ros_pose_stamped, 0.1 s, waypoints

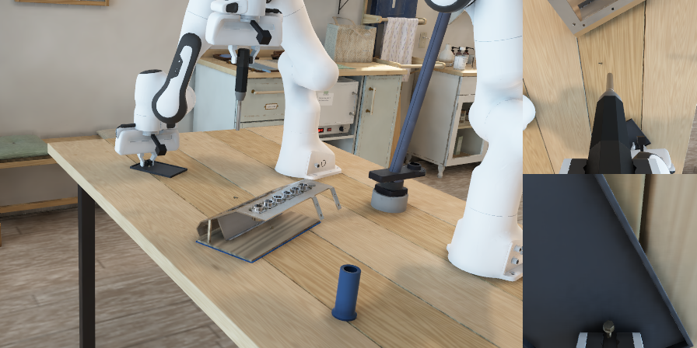R 499 -552 16, 1 0 -100, 100 2 1, 9. L 411 -179 393, 0 -2 -100, 100 -6 0, 28. Camera 1229 1119 595, -54 -78 -31, -83 55 8
right_pose: {position: {x: 0.4994, y: -0.5518, z: 0.0162}, orientation: {x: 0.701, y: 0.713, z: 0.003, w: 0.006}}
right_gripper: {position: 0.0085}
left_pose: {position: {x: 0.4106, y: -0.1792, z: 0.3933}, orientation: {x: 0.729, y: 0.684, z: -0.005, w: 0.007}}
left_gripper: {position: 0.0279}

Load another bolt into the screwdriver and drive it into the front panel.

right_pose: {position: {x: 0.4994, y: -0.5517, z: 0.0168}, orientation: {x: 0.700, y: 0.715, z: 0.001, w: 0.002}}
right_gripper: {position: 0.0000}
left_pose: {position: {x: 0.4105, y: -0.1789, z: 0.3947}, orientation: {x: 0.729, y: 0.684, z: -0.003, w: 0.006}}
left_gripper: {position: 0.0000}
